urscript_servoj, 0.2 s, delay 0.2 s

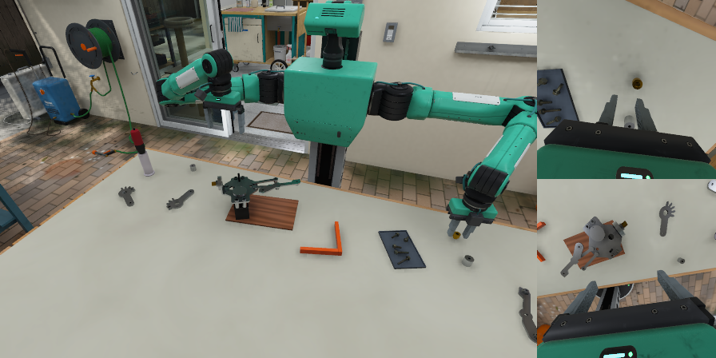R joints 93 58 -59 124 -69 116 -108, 421 -272 1067, 0 0 -100, 0 -100 0, 110. L joints 85 95 -96 120 -95 80 -146, 397 512 813, 0 0 -100, -16 99 0, 33. Torso joints 527. Base. Camera 1177 195 1510, -73 -31 -61, -37 93 -3
servoj([1.6208, 1.0097, -1.0384, 2.1673, -1.1992, 2.0203, -1.8906]) # right
rq_move(0) # right
servoj([1.4797, 1.6561, -1.6686, 2.0918, -1.6594, 1.3983, -2.5409]) # left
rq_move(178) # left
set_torso([0.527])
set_base([0.000, 0.000, 0.0000])

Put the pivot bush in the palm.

servoj([1.6202, 1.0095, -1.0389, 2.1679, -1.2000, 2.0193, -1.8907]) # right
servoj([1.4548, 1.6824, -1.6867, 2.0771, -1.6729, 1.3582, -2.5704]) # left
set_base([0.000, 0.000, -0.0001])
